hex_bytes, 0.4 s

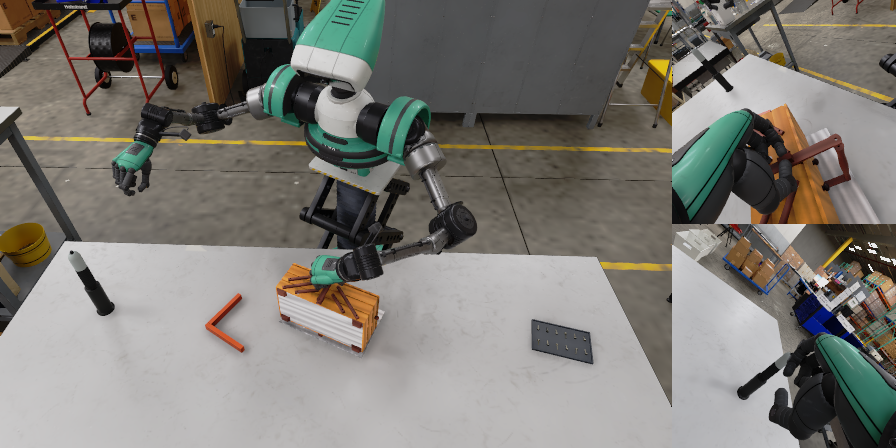R -541 762 923, -19 93 -32, -28 -36 -89, 8, tips 18 31 107, 18 63 108, 7 44 74, -10 40 66, -21 39 60. L -23 890 729, 3 97 22, 92 6 -39, 0, tips 18 -36 106, 19 -55 107, 7 -45 63, -10 -43 56, -22 -42 51. Base. Camera 1053, -1 69 73, 100 1 0

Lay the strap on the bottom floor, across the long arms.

800800800800800800EBC8008008008008008008008008008008008008008008007F080087A7F3804838FFF800800800800800800800800800800800800800800800800800800
